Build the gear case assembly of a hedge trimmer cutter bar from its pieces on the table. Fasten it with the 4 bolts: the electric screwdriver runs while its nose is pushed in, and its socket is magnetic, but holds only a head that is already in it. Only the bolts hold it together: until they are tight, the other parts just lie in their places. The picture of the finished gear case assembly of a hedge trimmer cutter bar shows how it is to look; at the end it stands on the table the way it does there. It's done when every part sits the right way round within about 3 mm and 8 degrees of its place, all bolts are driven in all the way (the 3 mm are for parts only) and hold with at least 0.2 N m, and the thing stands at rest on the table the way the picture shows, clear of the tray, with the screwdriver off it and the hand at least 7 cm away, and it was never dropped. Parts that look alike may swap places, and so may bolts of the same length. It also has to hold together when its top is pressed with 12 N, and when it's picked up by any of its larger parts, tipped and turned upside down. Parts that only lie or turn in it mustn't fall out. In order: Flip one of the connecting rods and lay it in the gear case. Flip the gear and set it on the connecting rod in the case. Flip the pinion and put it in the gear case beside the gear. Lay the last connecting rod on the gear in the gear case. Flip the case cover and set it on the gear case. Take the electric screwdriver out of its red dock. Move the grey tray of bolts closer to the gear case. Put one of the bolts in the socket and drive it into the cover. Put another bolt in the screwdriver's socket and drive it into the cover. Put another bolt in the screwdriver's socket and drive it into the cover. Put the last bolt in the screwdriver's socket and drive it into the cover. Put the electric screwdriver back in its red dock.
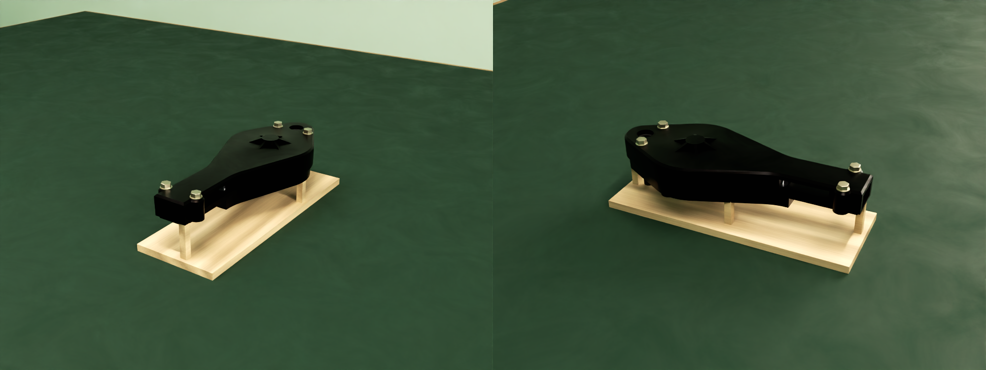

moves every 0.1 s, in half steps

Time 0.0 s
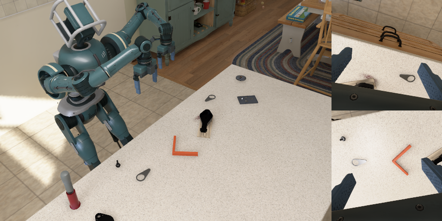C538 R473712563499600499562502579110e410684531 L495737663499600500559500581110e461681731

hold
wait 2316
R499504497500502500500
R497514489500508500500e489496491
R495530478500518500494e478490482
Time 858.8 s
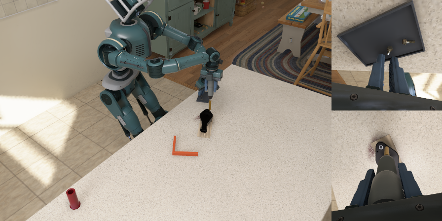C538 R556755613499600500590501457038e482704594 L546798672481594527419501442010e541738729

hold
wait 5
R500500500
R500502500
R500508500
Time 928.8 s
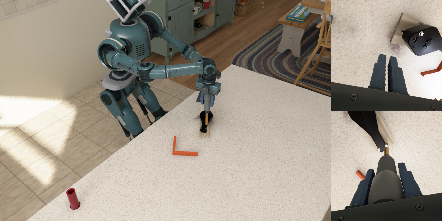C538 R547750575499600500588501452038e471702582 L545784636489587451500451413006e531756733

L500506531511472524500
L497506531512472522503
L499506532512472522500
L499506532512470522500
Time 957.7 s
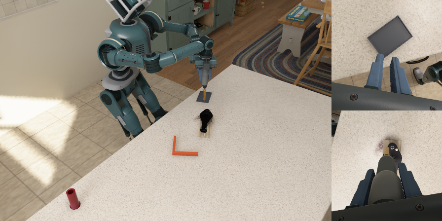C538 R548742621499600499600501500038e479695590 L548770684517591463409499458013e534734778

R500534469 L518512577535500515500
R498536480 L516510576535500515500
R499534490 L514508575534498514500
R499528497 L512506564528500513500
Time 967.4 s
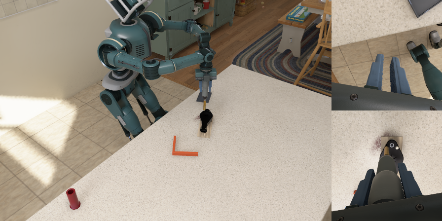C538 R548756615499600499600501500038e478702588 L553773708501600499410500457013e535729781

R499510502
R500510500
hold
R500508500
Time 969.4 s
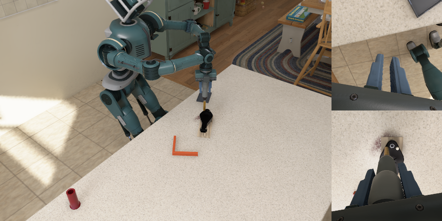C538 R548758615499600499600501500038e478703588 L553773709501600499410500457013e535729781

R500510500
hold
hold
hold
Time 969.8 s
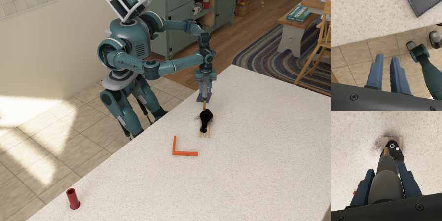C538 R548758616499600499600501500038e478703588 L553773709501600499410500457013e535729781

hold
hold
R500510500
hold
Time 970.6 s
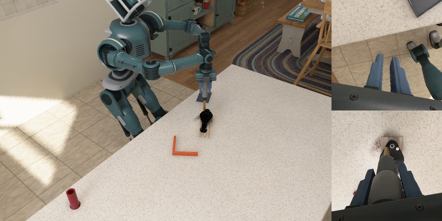C538 R548758616499600499600501500038e478703588 L553773709501600499410500457013e535729781

hold
hold
hold
R500510500
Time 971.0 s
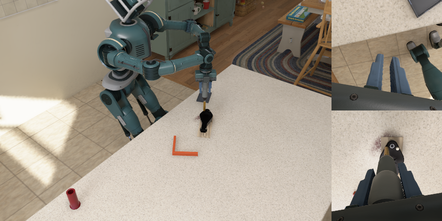C538 R548758616499600499600501500038e478703588 L553773709501600499410500457013e535729781

hold
hold
hold
hold
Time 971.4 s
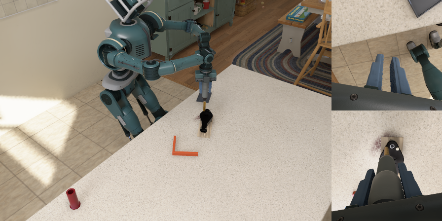C538 R548758616499600499600501501038e478703588 L553773709501600499410500457013e535729781

hold
hold
hold
hold
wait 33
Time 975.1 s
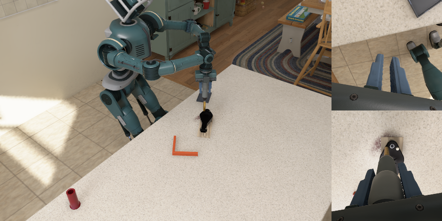C538 R548758616499600499600501500038e478703588 L553773709501600499410500457013e535729781

hold
hold
hold
hold
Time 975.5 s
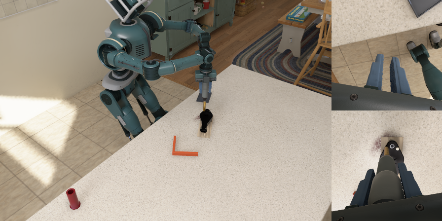C538 R548758616499600499600501500038e478703588 L553773709501600499410500457013e535729781

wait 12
R501506498
R499496497
R499484497
R498464499
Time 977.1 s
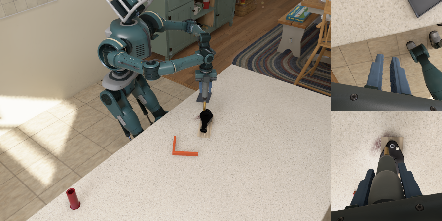C538 R548757615499600500600501500038e477703588 L554773708501600499410500457013e535729781

R497438501
R498438503
R499456502
R500476500
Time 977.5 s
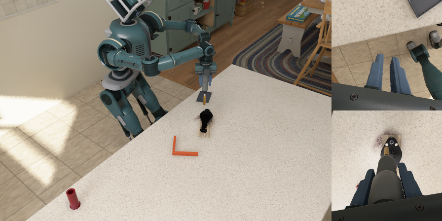C538 R548746615499600499600501500038e477698588 L553773708501600499410500457013e535729781

hold
hold
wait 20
B499496499
B498491497
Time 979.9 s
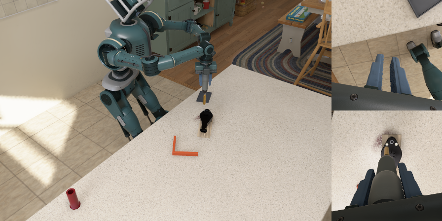C538 R548746615499600499600501500038e477697588 L553773708501600499410500457013e535729780

B497485495
B497480494
B496475492
B494471491
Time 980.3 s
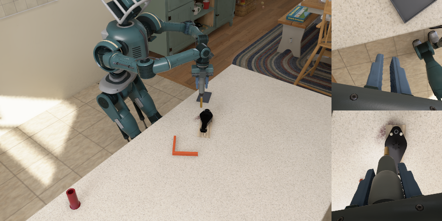C538 R542746607499600499600501498038e470697581 L549773700501600499409500459013e532729772

B493468490
B493465489
R500498500 B493464488
B493463488
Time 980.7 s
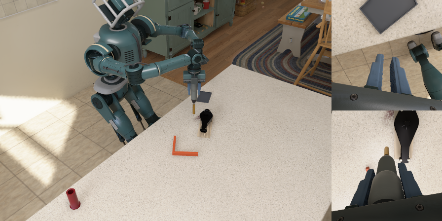C538 R530746592499600499600501495038e458697568 L540773685501600499408500462013e525729757

B493462488
B493463488
B493465489
B494468490
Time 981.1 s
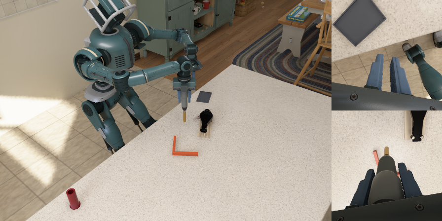C538 R517746576499600499600501492038e444697555 L530773668501600499406500465013e518729742

B494471491
B495475492
B496479493
B497484495
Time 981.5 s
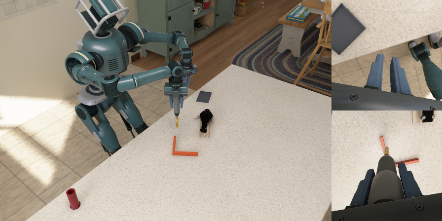C538 R507746565499600499599501489038e434697546 L522773657501600499405500467013e512729731

B498490497
hold
hold
hold
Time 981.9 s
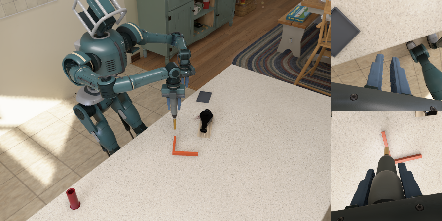C538 R505746563499600499599501489038e431697544 L521773655501600499405500468013e510729729

hold
hold
hold
hold
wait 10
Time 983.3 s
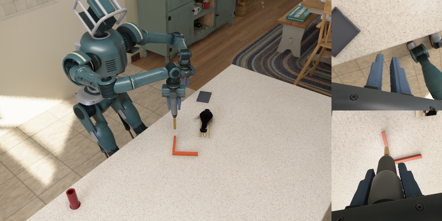C538 R505746563499600499599501489038e431697544 L521773655501600499405500468013e510729729

R493498496500502500500
R485496486500504500500
R467494470500508500500
R447492453500514500500
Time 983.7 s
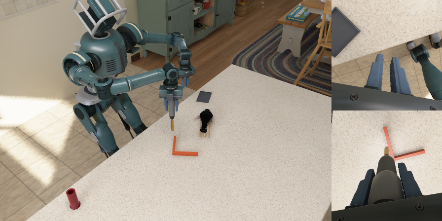C538 R502746560499600499599501486038e428697541 L521773655501600499405500468013e510729729

R429492441500518500500
R423492435500520500500
R423492435500520500500
R423490435502522501500
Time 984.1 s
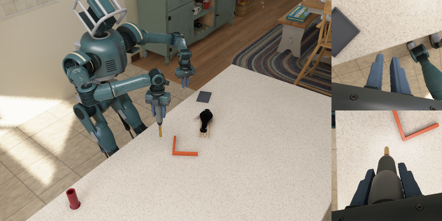C538 R484744545499600499596501471038e412698532 L521773655501600499405500468013e510729729

R421490431502522501500
R421492431500520500500
R419494433499520502500
R418494432499522502500
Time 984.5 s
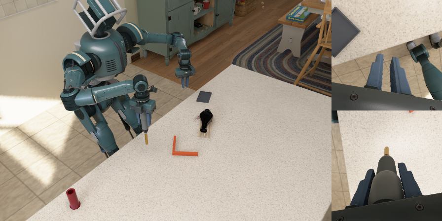C538 R467743531499600500590501456038e394699526 L521773655501600499405500468013e510729729

R416492431500522500500
R418492432500520500500e418500495
R420492435500520500500
R420492435499522502500
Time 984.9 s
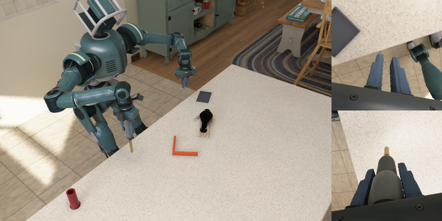C538 R452742518499600500583501445038e377700525 L520773655500600499405500468013e510730729

R419492433499522502500
R419492433500520500500
R421492434500520500500
R421490434500520500500
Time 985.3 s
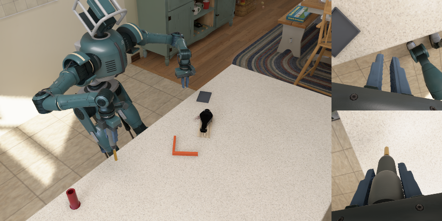C538 R433741503499600500573501431038e364702526 L520773655501600499405500468013e510730729

R422490432500522500500
R419492433500522500500
R419494433499520502500
R421494434499520502500
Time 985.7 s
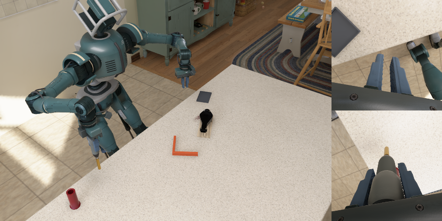C538 R418740490499600501563501422038e355704529 L520773655501600499405500468013e510730729

R421494434500522500500e475498510
R418494432500522500500
R419492433500520500500
R425496439499520502500
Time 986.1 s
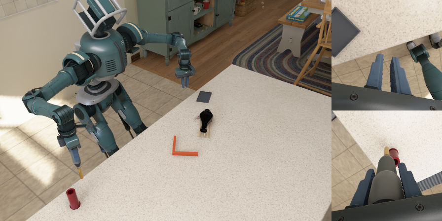C538 R399739475499600501549502413038e351704530 L520773655501600499405500468013e510729729

R435504445499518502500
R443512452497514501500
R460520466498510499500
R481526481
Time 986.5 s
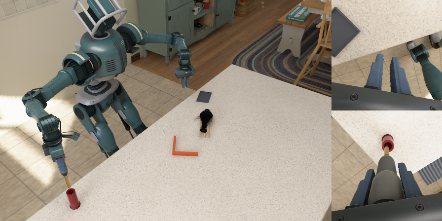C538 R388742466499600501540501408038e351704530 L520773655501600499405500468013e510729729

R498522492
hold
hold
hold
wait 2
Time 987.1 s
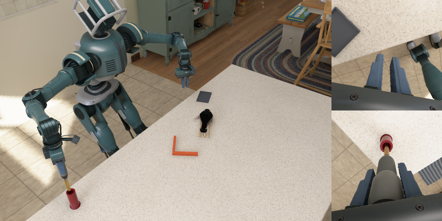C538 R388745465499600501540501408038e351705530 L521773655501600499405500468013e510729729

hold
hold
hold
hold
R499498502
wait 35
R500502500
R503510499
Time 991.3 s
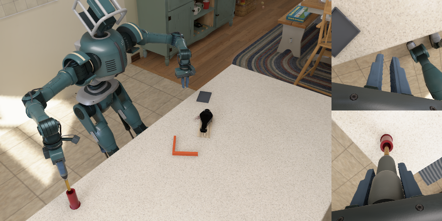C538 R388745465499600501540501408038e350705530 L521773655501600499405500468013e510729729

R503524499
R503542499
R500554500
R500558500
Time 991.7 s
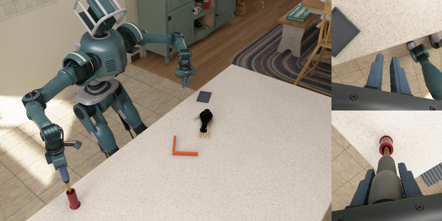C538 R389753465499600501540501408038e350706531 L521773655501600499405500468013e510729729

R502556501
R499554502
R499548502
R500536500
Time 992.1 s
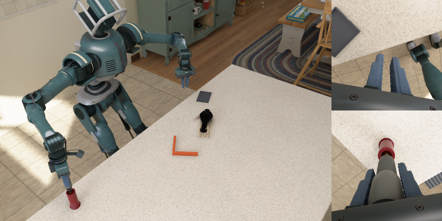C538 R389765465499600501540501408038e349708531 L521773655501600499405500468013e510729729

R500522500
R500510500
R500500500
hold
